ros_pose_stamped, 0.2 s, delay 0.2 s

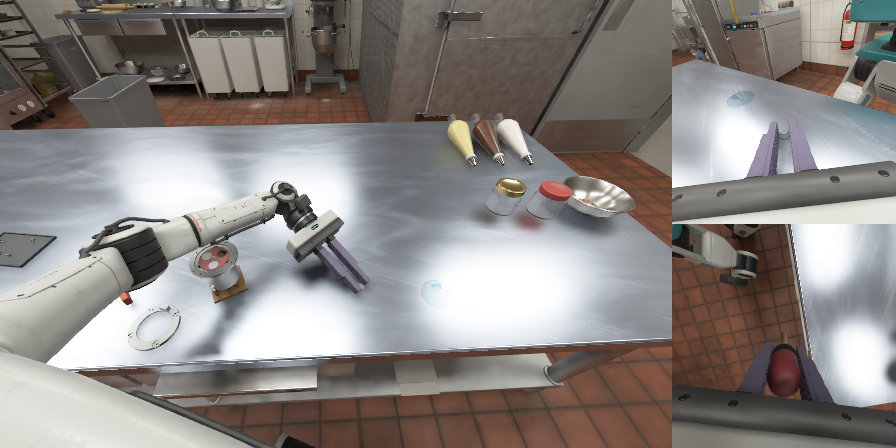R 383 -368 263, 0 1 -100, 100 2 0, 36. L 447 71 16, -38 -83 -40, -91 41 0, 17. Base. Head 18 45. Camera 147 25 495, 67 22 -71, 31 -95 0
right_pose: {position: {x: 0.3832, y: -0.3683, z: 0.2635}, orientation: {x: -0.702, y: -0.713, z: -0.001, w: 0.002}}
right_gripper: {position: 0.0356}
left_pose: {position: {x: 0.4475, y: 0.0706, z: 0.0158}, orientation: {x: 0.452, y: -0.705, z: 0.296, w: 0.459}}
left_gripper: {position: 0.0173}
base: {forward: 0.0000, left: 0.0000, turn_left: 0.000}
head: {pan: 0.315, tilt: 0.786}

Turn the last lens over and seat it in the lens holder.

right_pose: {position: {x: 0.3834, y: -0.3682, z: 0.2644}, orientation: {x: -0.702, y: -0.713, z: -0.001, w: 0.002}}
right_gripper: {position: 0.0257}
left_pose: {position: {x: 0.4474, y: 0.0706, z: 0.0259}, orientation: {x: 0.456, y: -0.706, z: 0.295, w: 0.454}}
left_gripper: {position: 0.0162}
